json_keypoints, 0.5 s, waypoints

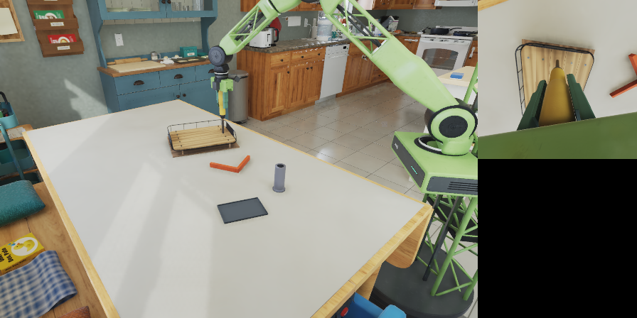R 947 -220 171, 0 -1 -100, -77 63 -1, 34. Base. Camera 638 1105 600, 15 -87 -47, -99 -17 -1
{"arm": {"points": [946.8, -218.8, 291.0, 968.2, -237.4, 171.3, 926.2, -202.9, 170.8]}, "base": [0.0, 0.0, 0.000]}

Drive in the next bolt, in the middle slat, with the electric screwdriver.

{"arm": {"points": [948.2, -218.6, 283.7, 955.8, -226.4, 163.8, 940.0, -213.5, 163.7]}, "base": [0.1, -0.1, 0.000]}
